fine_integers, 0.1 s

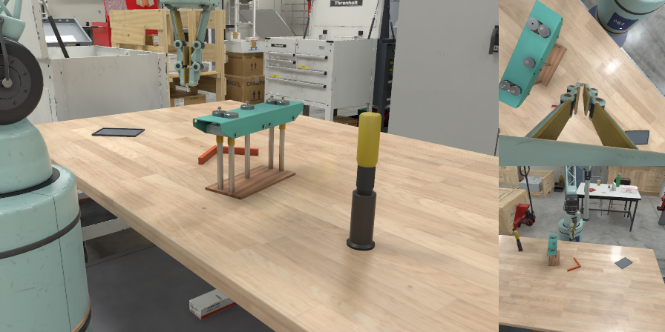R 479 -147 236, -6 2 -100, -10 99 2, 8. Base. Camera -567 -690 371, 90 33 -30, 35 -94 0
47906,-14705,23601,1531,-30743,-307,815,0,0,0

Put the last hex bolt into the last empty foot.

44870,-19309,24535,-260,-29395,-43,724,-3,-4,-1
